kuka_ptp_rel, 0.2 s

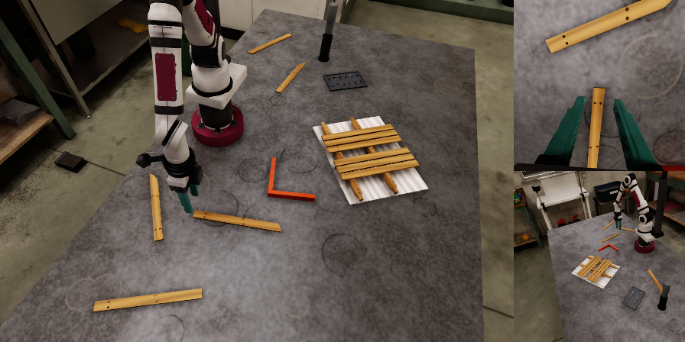R joints 74 27 122 -9 35 -94, 91 -320 73, 0 0 -100, -20 98 0, 40. Camera 403 -648 745, -23 56 -79, 93 38 0

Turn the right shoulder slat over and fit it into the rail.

PTP_REL {A1 0.00, A2 0.57, A3 0.08, A4 0.18, A5 -0.76, A6 0.22}
